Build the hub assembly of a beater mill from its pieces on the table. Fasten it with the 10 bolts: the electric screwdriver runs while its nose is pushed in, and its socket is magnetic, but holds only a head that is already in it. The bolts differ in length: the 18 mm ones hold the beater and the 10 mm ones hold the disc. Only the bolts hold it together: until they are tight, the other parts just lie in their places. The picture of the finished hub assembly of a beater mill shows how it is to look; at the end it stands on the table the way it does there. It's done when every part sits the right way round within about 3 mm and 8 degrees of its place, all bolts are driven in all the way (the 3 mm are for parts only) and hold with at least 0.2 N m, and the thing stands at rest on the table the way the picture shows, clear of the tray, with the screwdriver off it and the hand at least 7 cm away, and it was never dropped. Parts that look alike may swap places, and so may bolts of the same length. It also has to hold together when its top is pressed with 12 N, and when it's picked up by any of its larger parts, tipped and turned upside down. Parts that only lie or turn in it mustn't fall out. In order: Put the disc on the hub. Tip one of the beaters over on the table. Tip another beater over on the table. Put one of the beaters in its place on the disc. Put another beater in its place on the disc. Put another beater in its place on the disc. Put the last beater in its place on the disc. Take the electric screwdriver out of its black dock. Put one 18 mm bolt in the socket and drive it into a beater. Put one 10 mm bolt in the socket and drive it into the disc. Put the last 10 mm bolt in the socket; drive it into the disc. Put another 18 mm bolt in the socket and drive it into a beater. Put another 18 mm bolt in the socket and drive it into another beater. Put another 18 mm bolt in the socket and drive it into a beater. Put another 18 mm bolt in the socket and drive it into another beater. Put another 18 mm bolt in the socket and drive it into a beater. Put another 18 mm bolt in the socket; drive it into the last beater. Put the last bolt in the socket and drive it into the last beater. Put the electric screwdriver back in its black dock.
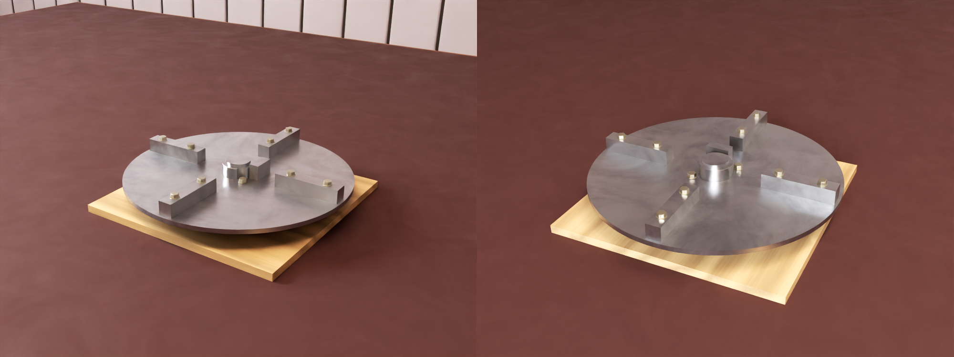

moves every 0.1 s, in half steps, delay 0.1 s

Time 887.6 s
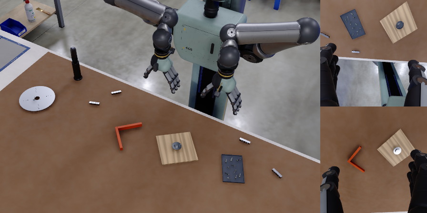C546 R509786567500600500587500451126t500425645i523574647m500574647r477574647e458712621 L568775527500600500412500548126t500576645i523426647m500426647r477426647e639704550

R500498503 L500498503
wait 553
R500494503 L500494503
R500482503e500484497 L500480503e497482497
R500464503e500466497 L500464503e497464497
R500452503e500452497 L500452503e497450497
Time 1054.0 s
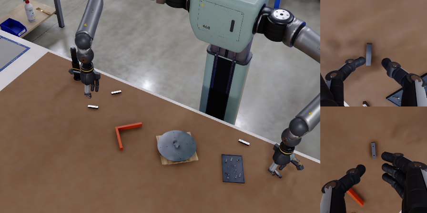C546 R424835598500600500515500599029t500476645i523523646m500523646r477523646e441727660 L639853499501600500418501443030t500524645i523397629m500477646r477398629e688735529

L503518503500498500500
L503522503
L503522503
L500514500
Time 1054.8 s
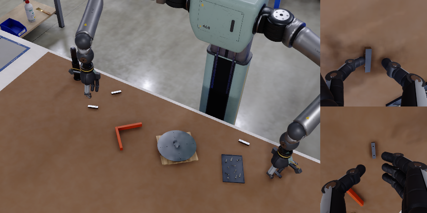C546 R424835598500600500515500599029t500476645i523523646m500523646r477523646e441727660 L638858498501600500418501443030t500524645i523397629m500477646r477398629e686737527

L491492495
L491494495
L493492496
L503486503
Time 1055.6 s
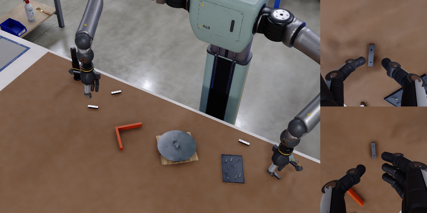C546 R425835598500600500515500599029t500476645i523523646m500523646r477523646e441727660 L638853498501600500418501443030t500524645i523397629m500477646r477398629e687735529

hold
hold
hold
hold
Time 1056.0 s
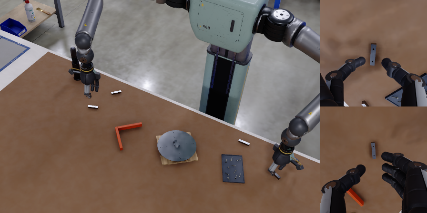C546 R424835598500600500515500599029t500476645i523523646m500523646r477523646e441727660 L639853499501600500418501443030t500524645i523397629m500477646r477398629e688735530

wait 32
Rt500499501i500502501m500501501r500502501
Rt500490504i500516504m500510503r500516504
Rt500473505i500539503m500527504r500539503
Rt500460502i500563491m500539501r500563491
Rt500455497i500558485m500540498r500558485
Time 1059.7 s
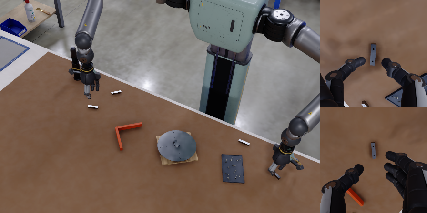C546 R424835598500600500515500599058t500463649i523546651m500538650r477546651e441727660 L639853499501600500418501443030t500524645i523397629m500477646r477398629e688735529

Rt500469495i500539484m500529496r500539484
hold
Rt500492497i500513490r500512491
Rr500509493
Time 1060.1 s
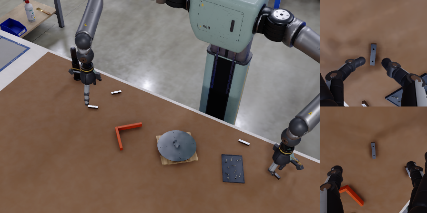C546 R424835598500600500515500599126t500428646i523594636m500573647r477595636e441727660 L639853499501600500418501443030t500524645i523397629m500477646r477398629e688735529

hold
Rt500499500 Lt500501500m500499500
Lt500509503m500491503
Lt500525505m500474504
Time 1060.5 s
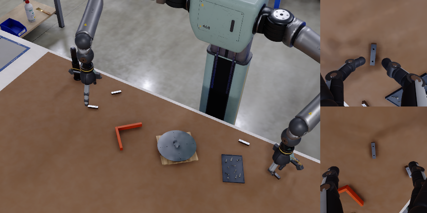C546 R424835598500600500515500599126t500424645i523602629m500574647r477602630e441727660 L639853499501600500418501443030t500525645i523397629m500477647r477398629e688735529

Lt500540503m500459502
Lt500543498m500458498
Lt500531496
Lm500485496
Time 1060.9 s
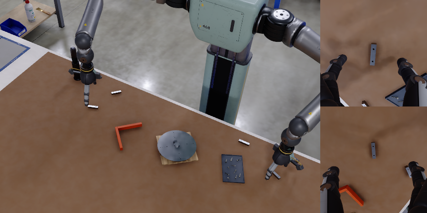C546 R424835598500600500515500599126t500424645i523603629m500574647r477602629e441727660 L639853499501600500418501443109t500562649i523397629m500435650r477398629e688735529

Lt500510497
Lt500507498
Lt500504499
hold
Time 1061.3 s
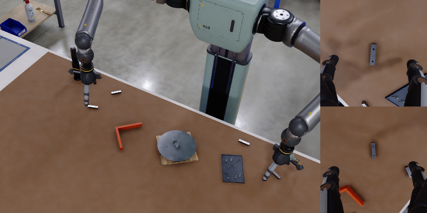C546 R424835598500600500515500599126t500424645i523603629m500574647r477602629e441727660 L639853499501600500418501443126t500576645i523397629m500426647r477398629e688735529

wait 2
R501500501t500503500m500497500
R503504503503500500500t500507500m500494500
R503510503506500500500t500510500m500491500
R501518501508500500500t500511499m500490499
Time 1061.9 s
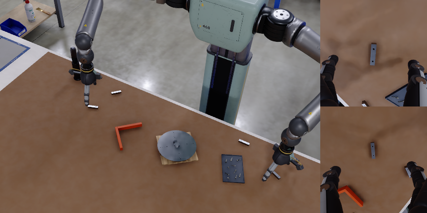C546 R425836598500600502515498599119t500430646i523603629m500568647r477602629e441728659 L639853499501600500418501443126t500576645i523397629m500426647r477398629e688735530

R499526501510500498500t500509499m500490499
R500534503510500498500t500508499m500490499
R500542503507500498500t500506500m500490500
R500550503t500506500m500489500
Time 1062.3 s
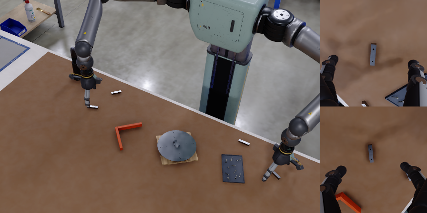C546 R425844598502600509515491598097t500440645i523603629m500555646r477602629e440730651 L639853499501600500418501443126t500576645i523397629m500426647r477398629e688735529

R500552503t500507500m500488500
R500546503t500508500m500488495
R501536501501500501500t500508499m500488490
R501524501t500508500m500489487
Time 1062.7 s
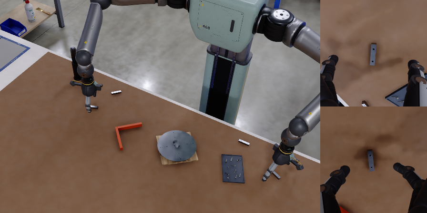C546 R424853599502600510515490598078t500446645i523603629m500542644r477602629e441734647 L639853499501600500418501443126t500576645i523397629m500426647r477398629e688735530

R503514500t500508498m500490488
Rt500509495m500490493
Rt500510492m500490497
Rt500510489m500497499
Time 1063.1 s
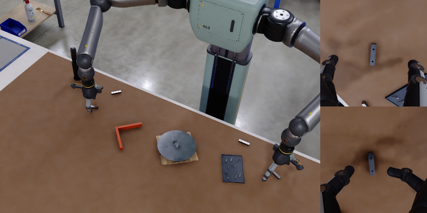C546 R425856598501599510515490598055t500456643i523603629m500529631r477602629e441736645 L639853499501600500418501443126t500576645i523397629m500426647r477398629e688735530

R500498503t500510487m500497499
Rt500510491m500497500
Rt500508495m500497500
Rt500507499
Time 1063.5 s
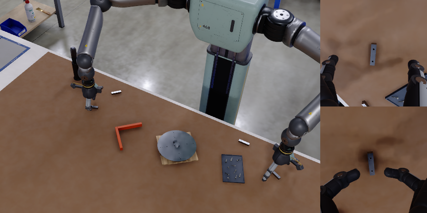C546 R424856598501599510515490598036t500470629i523603629m500524631r477602629e441736645 L639853499501600500418501443126t500576645i523397629m500426647r477398629e688735530

Rt500499503
Rt500504501
Rt500503500
hold
hold
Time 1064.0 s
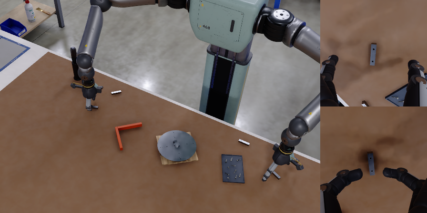C546 R424856598501599510515490598032t500474630i523603629m500523631r477602629e441736645 L639853499501600500418501443126t500576645i523397629m500426647r477398629e688735530

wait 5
Rt500499500
R501502501t500503500m500497500
R501508501t500501499i500499501m500497499
R501514501t500502498i500495504m500495498r500497502
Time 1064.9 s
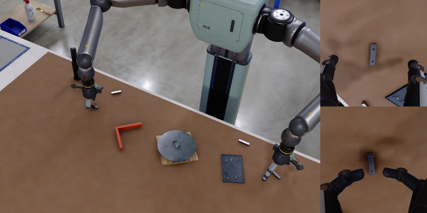C546 R424857598501599510515490598028t500476629i523603629m500522631r477602629e441736645 L639853499501600500418501443126t500576645i523397629m500426647r477398629e688735530

R501520501t500502498i500494505m500496498r500495504
R501522501t500502499i500494505r500494505
R501522501t500502500i500494505m500498500r500494505
R501516501t500502500i500494505m500498500r500494505
